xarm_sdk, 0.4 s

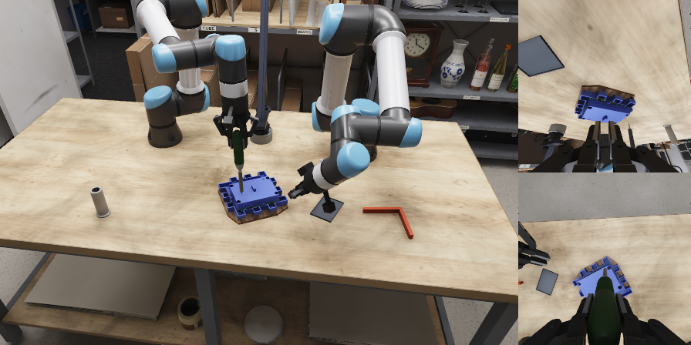R 496 -2 301, 6 4 -100, -3 -100 -5, 30. L 553 181 169, -41 -49 -77, 76 -65 0, 11. Camera 1449 199 917, -79 -11 -60, -14 99 0
right.set_servo_cartesian([495.7, -1.6, 300.8, -177.4, -3.5, -2.1])
right.set_gripper_position(302)
left.set_servo_cartesian([553.2, 181.3, 169.5, 179.7, 39.4, 49.5])
left.set_gripper_position(109)

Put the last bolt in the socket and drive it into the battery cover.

right.set_servo_cartesian([495.5, -7.5, 276.1, -179.2, -2.4, -2.0])
right.set_gripper_position(104)
left.set_servo_cartesian([535.8, 263.9, 173.4, 180.2, 10.5, 49.7])
